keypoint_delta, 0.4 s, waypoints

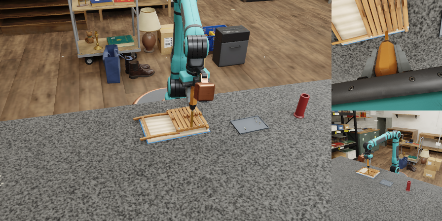R 114 672 1020, 1 100 0, 96 -1 28, 31. Base. Camera 855, 0 58 81, 100 0 0

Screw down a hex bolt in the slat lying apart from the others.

R499477501509500504490500498 B500500500
